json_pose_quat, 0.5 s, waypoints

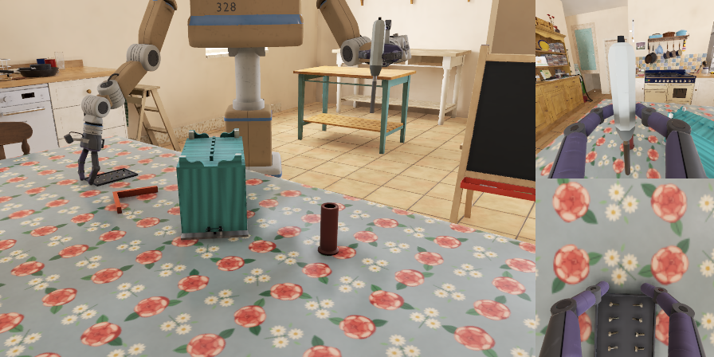R 412 -514 22, 20 -19 -96, -70 -72 0, 46, tips 0 -31 146, 0 31 147. L 604 362 409, 91 -42 1, -42 -91 0, 23, tips 0 20 145, 0 -19 146. Base. Camera 1772 92 494, -94 -1 -33, -1 100 -1
{"right": {"position": [0.412, -0.514, 0.022], "rotation": [0.052, 0.917, -0.373, 0.129], "gripper": 0.046, "thumb": [0.000, -0.031, 0.146], "index": [0.000, 0.031, 0.147]}, "left": {"position": [0.604, 0.362, 0.409], "rotation": [0.155, 0.688, -0.152, 0.692], "gripper": 0.023, "thumb": [0.000, 0.020, 0.145], "index": [0.000, -0.019, 0.146]}, "base": [0.000, 0.000, 0.000]}

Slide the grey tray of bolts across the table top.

{"right": {"position": [0.412, -0.514, 0.017], "rotation": [0.052, 0.917, -0.373, 0.130], "thumb": [0.000, -0.031, 0.147]}, "left": {"position": [0.604, 0.362, 0.410], "rotation": [0.155, 0.688, -0.152, 0.693], "gripper": 0.008, "thumb": [0.000, -0.006, 0.133], "index": [0.000, 0.020, 0.124]}}
